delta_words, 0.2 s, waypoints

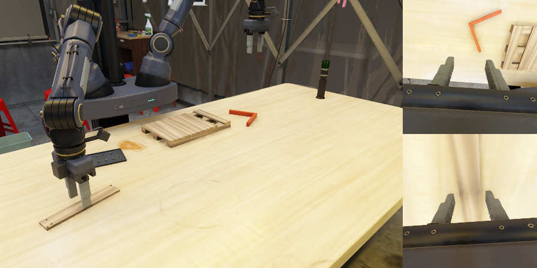R -309 446 633, -1 100 0, 78 0 -63, 52. L 226 178 1315, 0 100 1, -78 0 -63, 53. Base. Camera 477, 0 40 92, 100 0 0

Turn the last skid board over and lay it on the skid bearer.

R right 2 down 18 away 4 tipaway 0 L right 0 ccw 1 B500500500
